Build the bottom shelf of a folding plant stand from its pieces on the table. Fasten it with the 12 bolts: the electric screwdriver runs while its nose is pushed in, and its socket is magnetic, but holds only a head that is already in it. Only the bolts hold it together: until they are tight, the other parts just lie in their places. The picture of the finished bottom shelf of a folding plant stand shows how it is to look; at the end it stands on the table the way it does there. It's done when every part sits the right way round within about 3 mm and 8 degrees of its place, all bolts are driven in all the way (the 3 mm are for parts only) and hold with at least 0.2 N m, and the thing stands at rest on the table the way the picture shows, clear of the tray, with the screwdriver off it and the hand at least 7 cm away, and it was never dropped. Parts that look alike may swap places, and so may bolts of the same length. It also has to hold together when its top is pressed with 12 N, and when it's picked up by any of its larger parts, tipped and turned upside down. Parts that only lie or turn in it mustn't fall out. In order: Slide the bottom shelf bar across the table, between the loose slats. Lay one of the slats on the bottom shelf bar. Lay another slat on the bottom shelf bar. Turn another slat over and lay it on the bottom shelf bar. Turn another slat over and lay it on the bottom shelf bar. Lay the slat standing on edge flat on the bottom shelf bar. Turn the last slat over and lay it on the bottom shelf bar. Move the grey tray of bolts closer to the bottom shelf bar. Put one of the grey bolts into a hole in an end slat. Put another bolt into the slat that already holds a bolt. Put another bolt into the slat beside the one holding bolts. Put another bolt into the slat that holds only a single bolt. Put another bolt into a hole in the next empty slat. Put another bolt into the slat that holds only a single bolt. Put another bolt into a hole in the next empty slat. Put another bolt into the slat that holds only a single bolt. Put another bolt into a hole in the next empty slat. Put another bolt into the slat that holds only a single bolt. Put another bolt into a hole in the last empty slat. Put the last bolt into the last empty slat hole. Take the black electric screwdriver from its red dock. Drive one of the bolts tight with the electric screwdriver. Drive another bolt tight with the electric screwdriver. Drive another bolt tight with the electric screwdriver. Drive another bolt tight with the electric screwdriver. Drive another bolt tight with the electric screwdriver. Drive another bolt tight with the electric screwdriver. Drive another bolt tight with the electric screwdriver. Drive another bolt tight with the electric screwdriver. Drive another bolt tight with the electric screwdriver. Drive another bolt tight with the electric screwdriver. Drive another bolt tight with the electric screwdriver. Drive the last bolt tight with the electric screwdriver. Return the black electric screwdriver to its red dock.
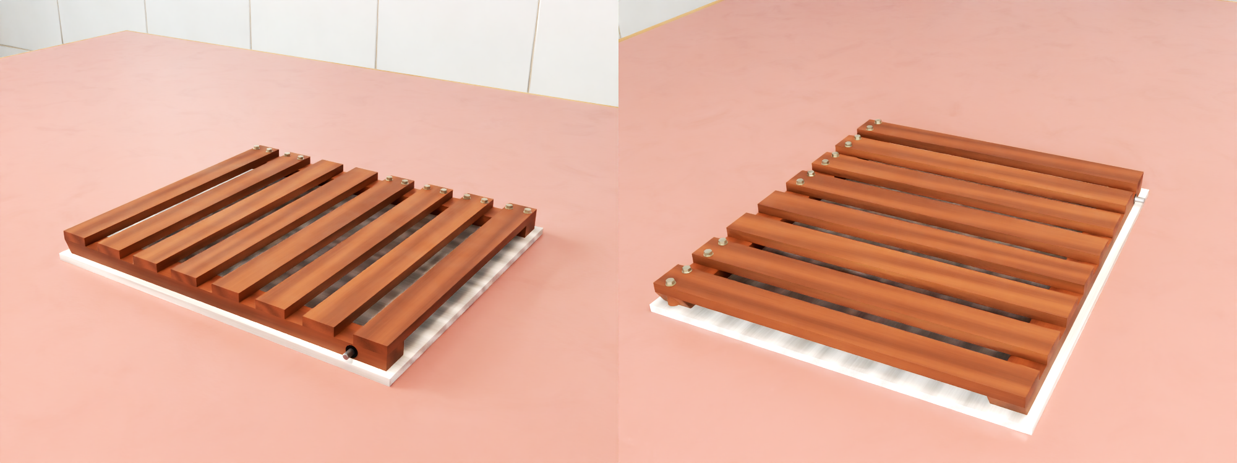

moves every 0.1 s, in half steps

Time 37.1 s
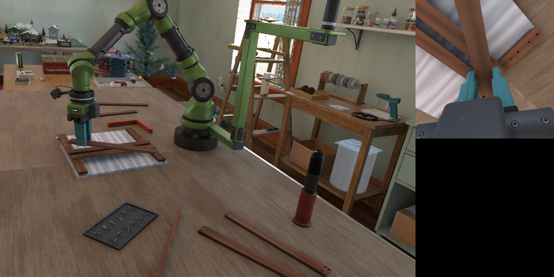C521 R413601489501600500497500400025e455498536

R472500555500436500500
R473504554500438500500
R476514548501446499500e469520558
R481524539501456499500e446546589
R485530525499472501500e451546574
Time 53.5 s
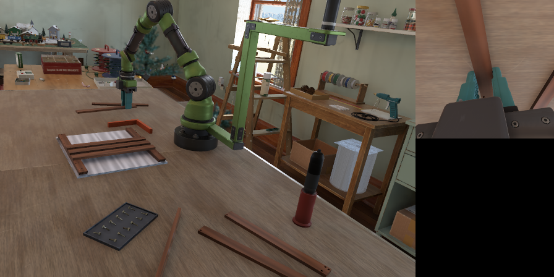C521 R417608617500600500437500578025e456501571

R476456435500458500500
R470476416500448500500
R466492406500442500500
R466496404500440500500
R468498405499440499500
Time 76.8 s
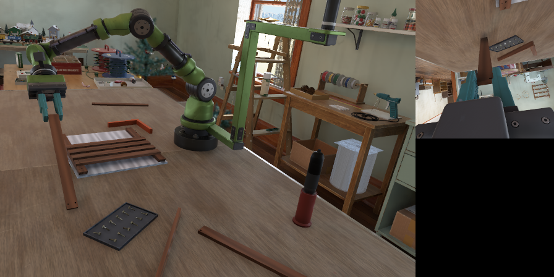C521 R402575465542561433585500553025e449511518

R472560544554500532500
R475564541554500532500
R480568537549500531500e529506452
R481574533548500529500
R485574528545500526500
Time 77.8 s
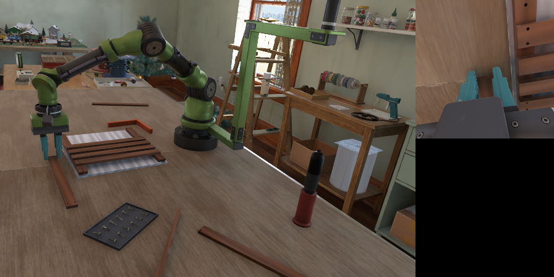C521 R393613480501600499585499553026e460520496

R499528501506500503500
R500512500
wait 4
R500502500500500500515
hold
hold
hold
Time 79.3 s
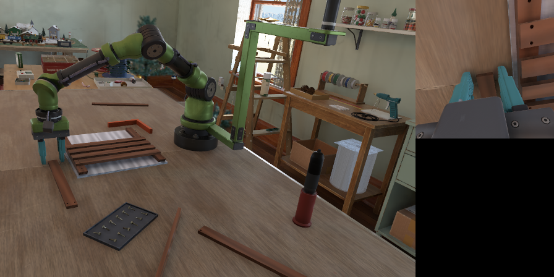C521 R393614478500600500585500553040e460521494

R517484471
R523490463
R522494464
R515498472
R508500485
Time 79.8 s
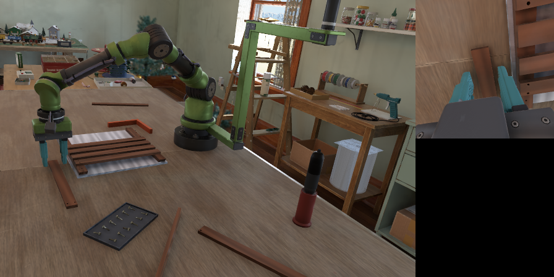C521 R398612470500600501585499553040e465520492

hold
hold
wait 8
R500500500501500501500
R500500500504500504500
R500502500508500506500
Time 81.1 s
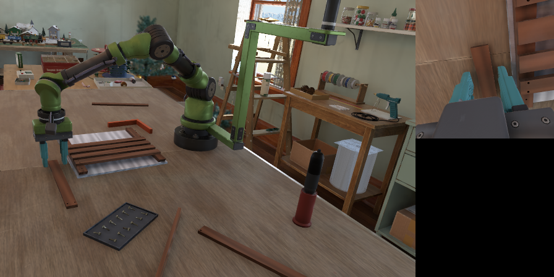C521 R399612470499600502585500553040e466521491

R501502499508500506500
R503502497508500506500
R500504500511500506500
R500506500511500506500
R500506500508500506500
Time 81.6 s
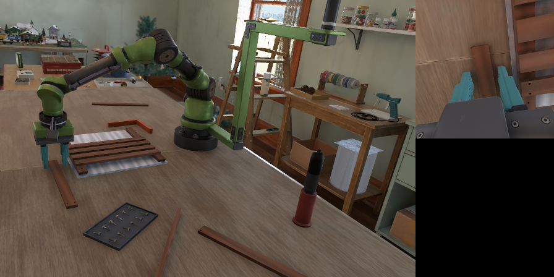C521 R399613470493599511585500553040e469523487

R499508501508500506500
R499508501
R500506500
hold
R500502500500500500460
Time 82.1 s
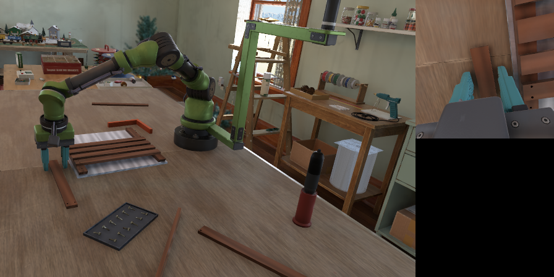C521 R399614470490598514585501553040e471525486

hold
hold
hold
hold
hold
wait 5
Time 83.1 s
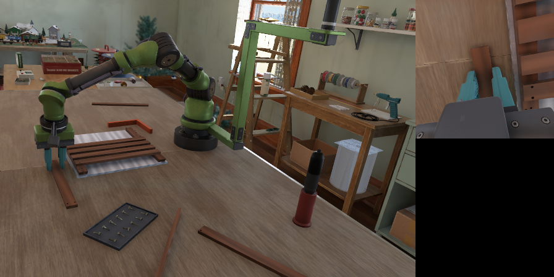C521 R399614470490598514585501553025e471525486

Re487486515
hold
hold
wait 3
R500498500
R500482500
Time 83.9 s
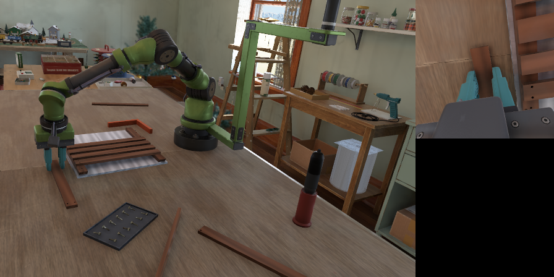C521 R399614470490598515585501553025e469523488

R503460503500502500500
R515446519500514500500
R529444541500528500500
R540460561500542500500
R546480574500552497500
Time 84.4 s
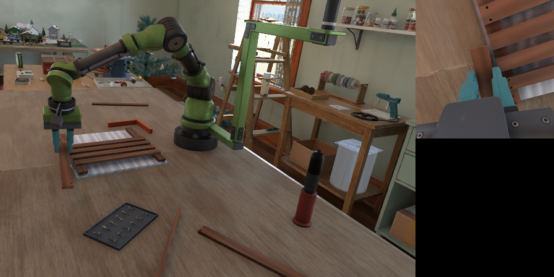C521 R404602478492598516593501536025e475513492

R550492582500558497500
R550496585501558499500
R551498583501558499500
R551498583500558500500
R551496583500558500500
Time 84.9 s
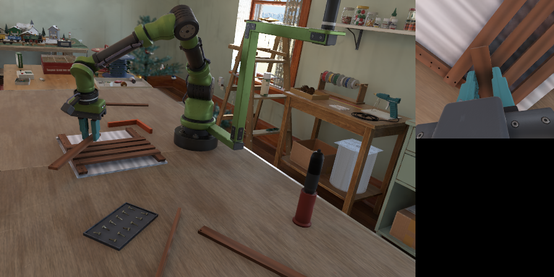C521 R417601501502599517598501483025e483505497

R553496585501556499500
R551498583501556499500
R551498583500556500500
R551496580500556500500
R550500576501554499500
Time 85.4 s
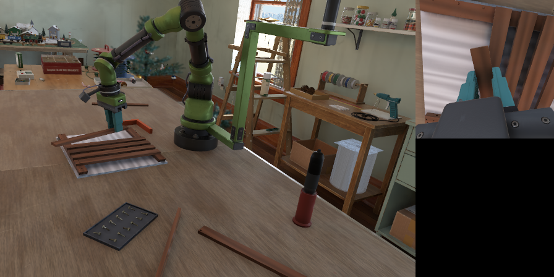C521 R431600524511599513576500435025e487499503

R542512567501548499500
R534524553500538500500
R521532532500522500500
R506534513
R500524503
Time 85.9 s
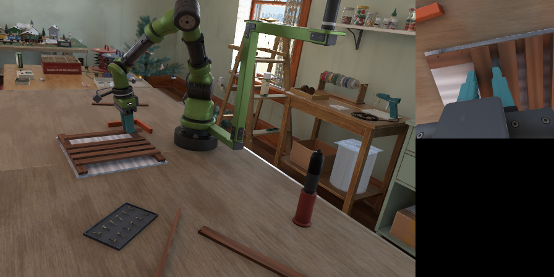C521 R438606536515598510554500416025e483501502

hold
R499500499500500500500
hold
hold
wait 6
R500502500
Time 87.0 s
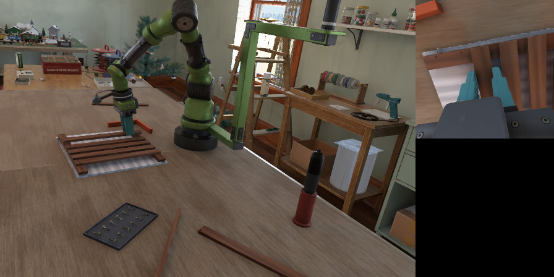C521 R438607536515598510554500416025e482501502

R500506500
R500508500
R500508500
R500506500
R500506500
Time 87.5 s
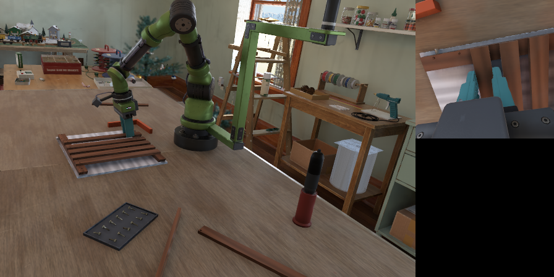C521 R438609536515598510554500416025e481502501

hold
R500504500
R500504500
hold
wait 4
Re501508489
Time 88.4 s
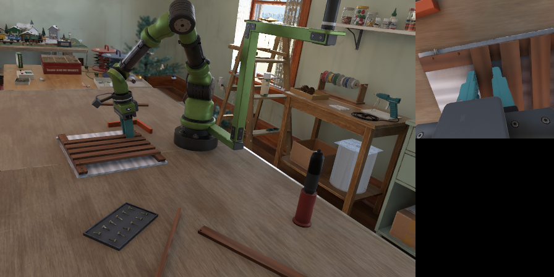C521 R438610536515598510554500416025e481502501

hold
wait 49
R500504500500500500514
R500504500500500500505
hold
hold
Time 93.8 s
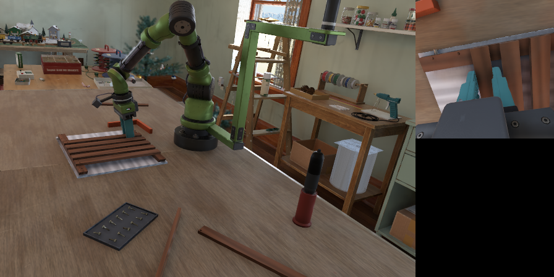C521 R438610536515598510554500416027e481503500

hold
hold
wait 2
R500492500
R501472501
R495456510500492500500
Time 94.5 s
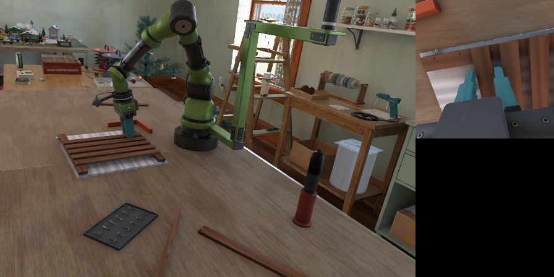C521 R438608536514598510554500416030e482502501

R481456533500476500500
R469466558499458501510
R461482576497446503500
R456494586497438503500
R455498590497436503500
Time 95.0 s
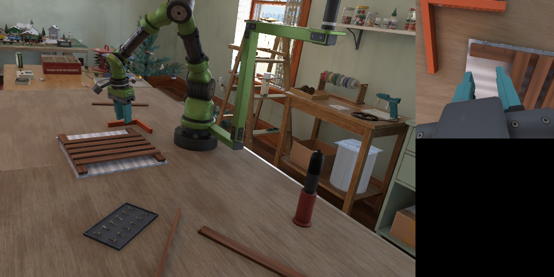C521 R429601552509599512583500444040e477495514

R455498590497436503500
R460498590497436503500
R464498592496434501500
R471498593497434500500
R480498597497434500500
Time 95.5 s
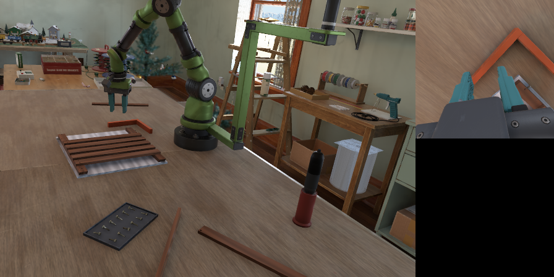C521 R418600576500599511600500502040e465493533

R487498596496432501500
R493500596497432500500
R500500598497434500500
R507498597496434498500
R512498597497434497500
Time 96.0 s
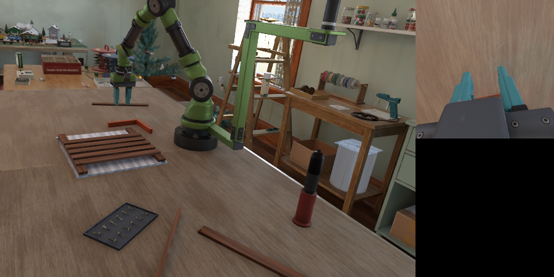C521 R416600602496600505580501560040e459495553

R518498597497436497500
R522500596499436499500
R525500596500436497500
R526498598499438496500e487528560
R526498598499438496500e478538553
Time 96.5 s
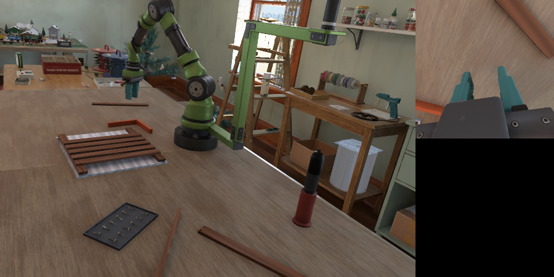C521 R421600626497600501537501593040e456501571

R525500596500436497500e475542550
R525500590500438497500e478544547
R522502580503446497500e481542544
R518508565503456497500e484540536
R512518543501470499500e483536526
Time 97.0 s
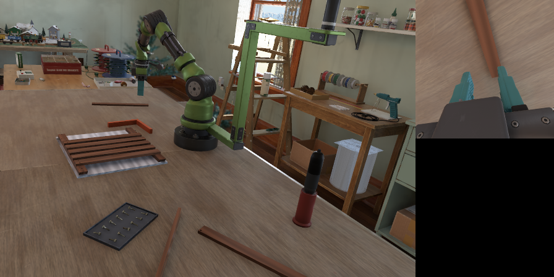C521 R427600650500600500484500599040e450512584

R506522524500484500500
hold
hold
R500500500
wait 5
R500500500500498500500
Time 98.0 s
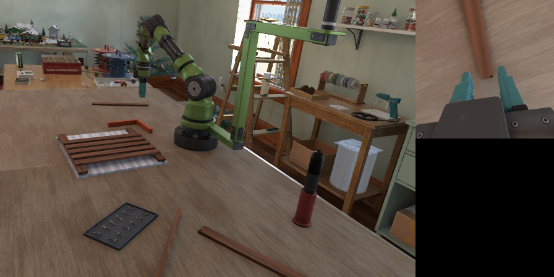C521 R428603655500600500474500597040e449516586

hold
hold
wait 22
R504502502
R510504502
R514506504501500499500
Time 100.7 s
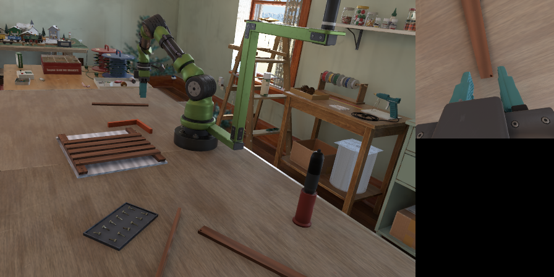C521 R429604655500600500473500596040e449516587

R518508505
R520514504
R517522504
R510528502
R507532502
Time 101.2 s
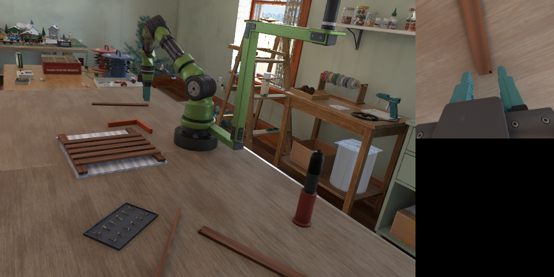C521 R433608656501600500473500596040e450517588

R503530500
R501528499
R500522500
R500514500500498500495
hold
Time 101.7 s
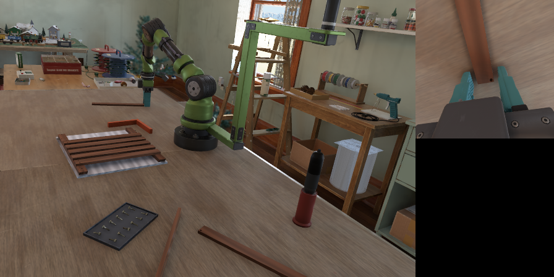C521 R434615657501600500473500596040e449519590

R500502500
hold
hold
R500500500500500500495
hold
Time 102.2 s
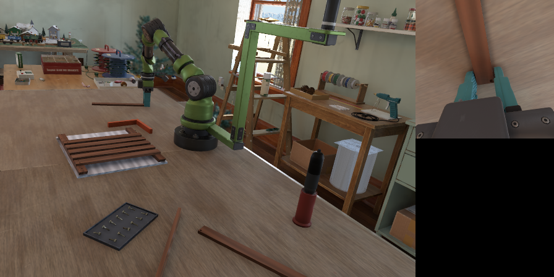C521 R434615657500600500472500596030e448520590

R500500500500500500495
hold
R500500500501500499495
hold
R500500500500500500500
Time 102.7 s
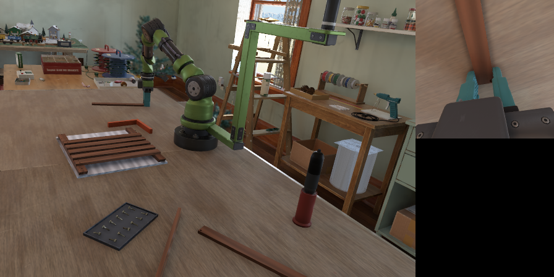C521 R434615657501600501472500596025e448520590

hold
hold
hold
hold
hold
hold
Re493504495
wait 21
R500492500
